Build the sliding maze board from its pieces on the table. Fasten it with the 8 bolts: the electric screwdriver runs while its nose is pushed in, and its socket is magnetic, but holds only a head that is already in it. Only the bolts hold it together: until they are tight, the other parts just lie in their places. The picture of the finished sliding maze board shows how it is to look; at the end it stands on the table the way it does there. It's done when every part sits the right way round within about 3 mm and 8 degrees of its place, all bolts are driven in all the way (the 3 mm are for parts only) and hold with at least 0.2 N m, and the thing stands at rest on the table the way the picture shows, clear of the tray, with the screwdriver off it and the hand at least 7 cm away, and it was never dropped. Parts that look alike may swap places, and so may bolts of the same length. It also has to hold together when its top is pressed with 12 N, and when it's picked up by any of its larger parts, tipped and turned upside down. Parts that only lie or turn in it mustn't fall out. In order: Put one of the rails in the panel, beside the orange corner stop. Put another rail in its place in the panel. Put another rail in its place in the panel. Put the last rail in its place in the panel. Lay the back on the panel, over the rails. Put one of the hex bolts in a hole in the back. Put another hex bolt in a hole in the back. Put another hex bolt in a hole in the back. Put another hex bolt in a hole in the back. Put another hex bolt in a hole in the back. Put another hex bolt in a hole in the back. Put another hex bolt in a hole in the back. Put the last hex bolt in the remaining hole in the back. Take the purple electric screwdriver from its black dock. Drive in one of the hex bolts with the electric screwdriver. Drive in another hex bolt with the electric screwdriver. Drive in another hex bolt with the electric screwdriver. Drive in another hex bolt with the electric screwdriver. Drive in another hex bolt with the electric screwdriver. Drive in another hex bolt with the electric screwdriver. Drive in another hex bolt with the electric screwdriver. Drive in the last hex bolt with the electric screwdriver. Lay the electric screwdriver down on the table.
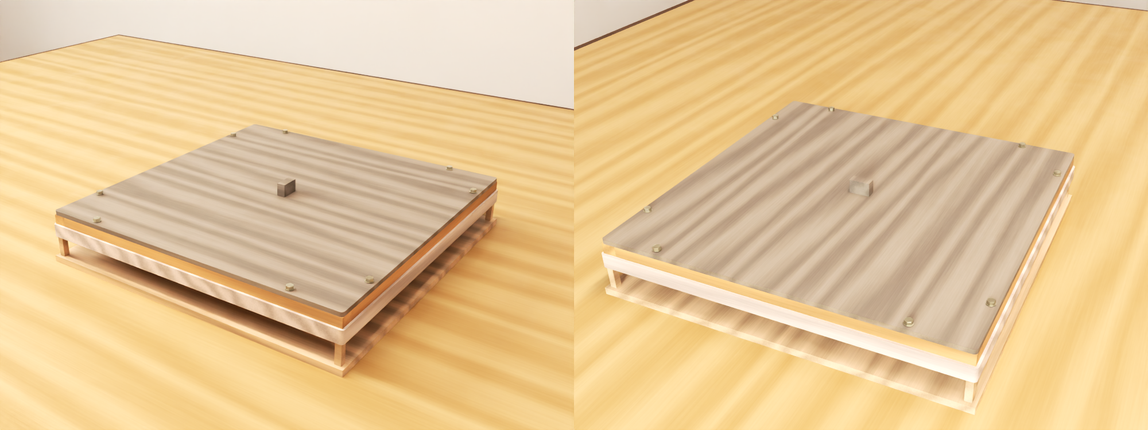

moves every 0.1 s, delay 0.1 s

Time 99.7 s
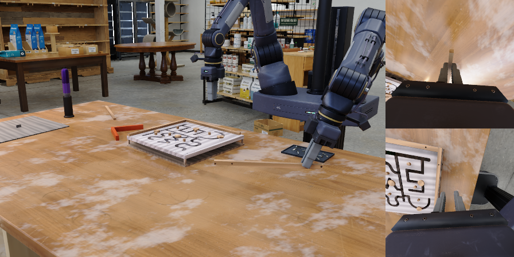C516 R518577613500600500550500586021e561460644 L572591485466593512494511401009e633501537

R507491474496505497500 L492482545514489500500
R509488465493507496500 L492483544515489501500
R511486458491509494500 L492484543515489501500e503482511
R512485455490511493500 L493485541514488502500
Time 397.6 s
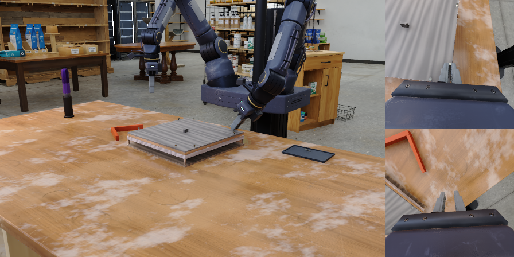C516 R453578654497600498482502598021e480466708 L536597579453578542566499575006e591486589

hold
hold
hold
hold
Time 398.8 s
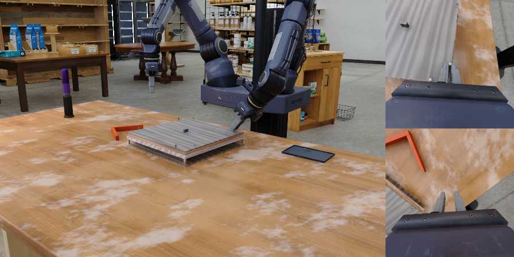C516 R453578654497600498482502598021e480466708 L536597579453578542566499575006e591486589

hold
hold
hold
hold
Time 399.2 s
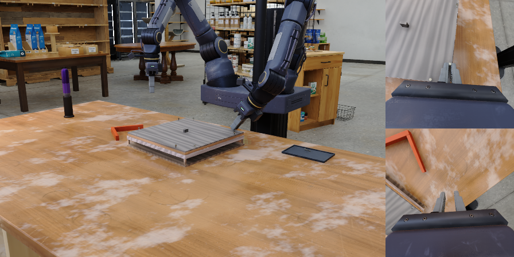C516 R453578654497600498482502598021e480466708 L536597579453578542566499575006e591486589

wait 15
L500499500500500500509
hold
L500499500499500501500
hold
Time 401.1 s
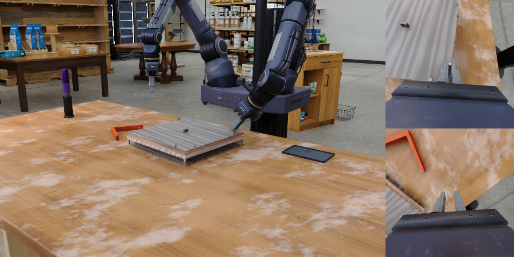C516 R454577654497600498482502598021e480466708 L536597579453578542566499575007e591486589

L501499501499500499500
hold
L500499501499500499500
L501500500496500495500
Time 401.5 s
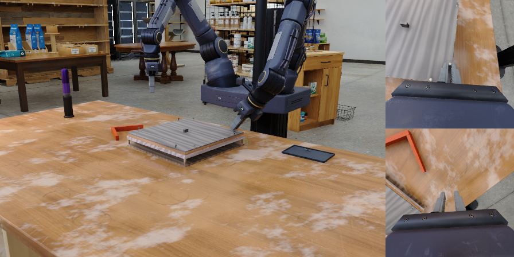C516 R453578654497600498482502598021e480466708 L536597579454578541566500575007e591485589

L502501500491500490500
L502501500488500487509
L502501500488500487500
L502501500488500487500
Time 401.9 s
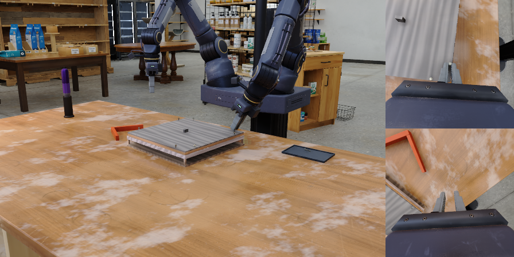C516 R453578654497600498482502598021e480466708 L536597579466589530566500575007e583479597

L501501500488500486514
L501500500491500490506
L501499500496500496497
L501500500499500499500
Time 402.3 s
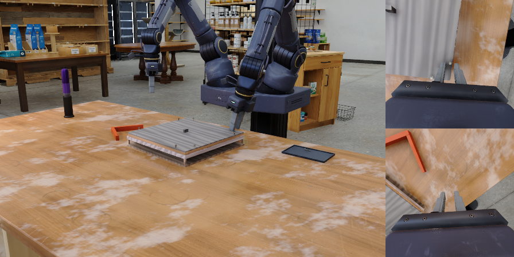C516 R453578654497600498482502598021e480466708 L537598579481597517566500575021e575476604

L501500500
L501499500500500500496
L501499501
hold
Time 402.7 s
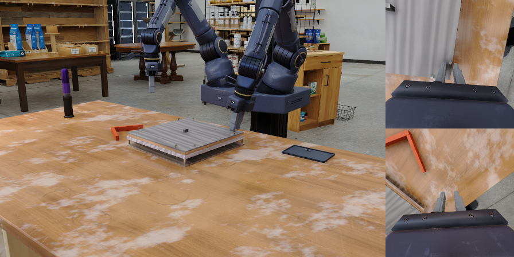C516 R453578654497600498482502598021e480466708 L537598578482597516566500575017e575476604

hold
L500499500500500500497
R501499501500500500497
R506500497500501500496 L502494500
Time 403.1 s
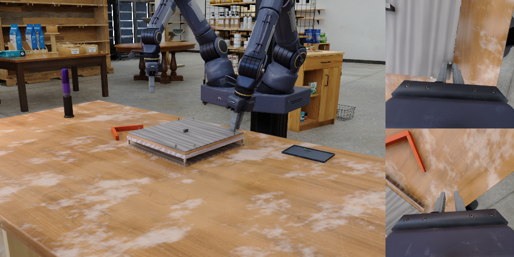C516 R453578654497600498482502598021e480466708 L537598578482597516566500575013e574476604

R514501492499502499509 L505485500
R523503486498503498500 L516480498500498500500
R531505481497504498500 L530481495500494498500
R538506475497505497497 L542486491501490497500
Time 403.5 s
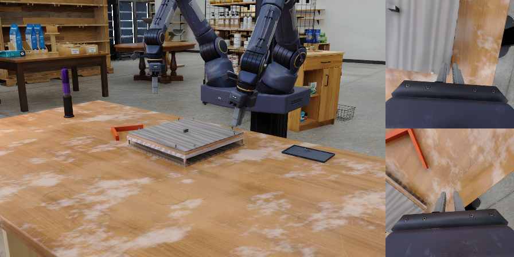C516 R461579649499600496486504599017e482466704 L542592578482597516564500577013e580471607

R543507471496507496500 L548489488501487496500
R545507469495508495497 L552490487501485496500
R545507469495508495500 L553491487501484495500
R544506469495509494497 L552492487500483495500
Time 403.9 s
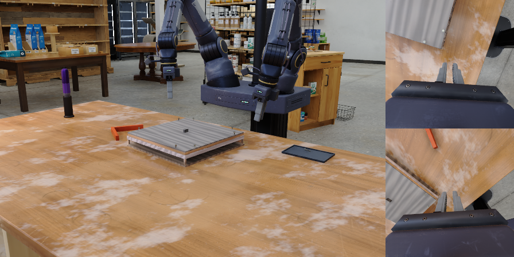C516 R479582636505599490497510599014e485467694 L563587572484598514547495588013e590467609

R544506470495509493500 L552492489500482495500
R544506471495509493497 L551492490500482495500
R544505471495510493500 L551493491500483495500
R545505471495510493500 L552492490500482496500
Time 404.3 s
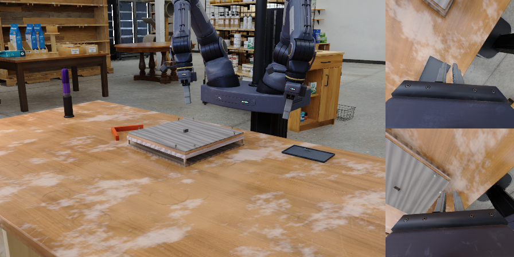C516 R499585623512598482513516598012e490469684 L586584567488599510520493598013e597465611

R544505472496510493500e510509477 L552491489500483496500
R545506471496510492497 L551491489499484496500
R544505469495510491500 L547492490499486496500
R544505470495510491500 L540493491500489497500
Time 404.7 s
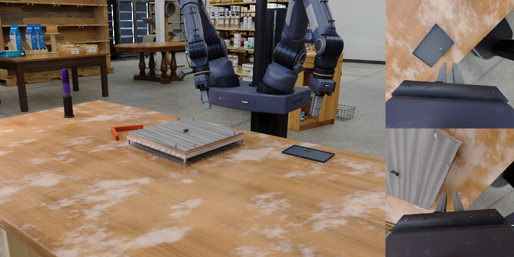C516 R519588610520595474530519594014e496473673 L608580562491599507495493600013e603465611

R544506470496510491509 L534494494500491498500
R545506470496510490500 L527495496499493499500
R545504470496510490500 L520496497499496499500
R543504471497509491500 L511498498500498499500
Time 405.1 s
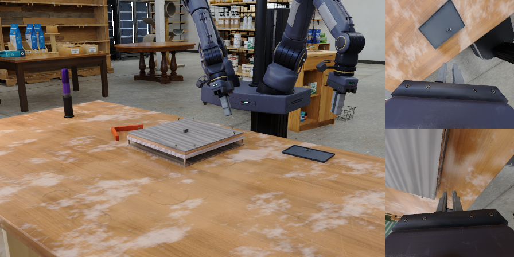C516 R538591596528589465546519587012e504479662 L622578559493600506482493598013e605466609

R544505471497509490500
R544505471497509490500 L501499501
R542504471497508491500
R543504471497507491500
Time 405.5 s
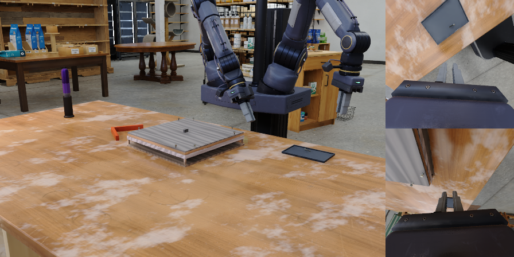C516 R558593583535584458560514579013e514487653 L624578558493600506481493598013e605467609

R543505471498507491500
R544505472498507491500
R544506472498507492500
R542507473498506492500
